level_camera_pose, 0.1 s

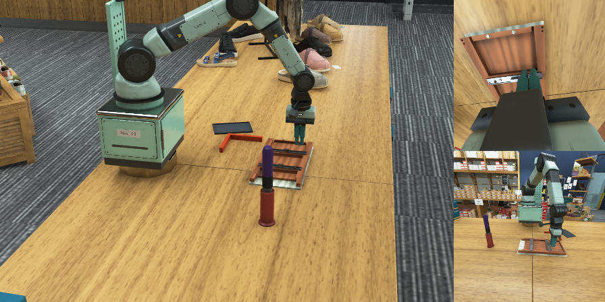R 238 835 1855, 0 100 1, 98 0 -21, 6. Camera 901, -1 43 90, 100 1 0
R560709714500600501598500479006

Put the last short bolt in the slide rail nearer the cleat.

R561711712500600499597500475005
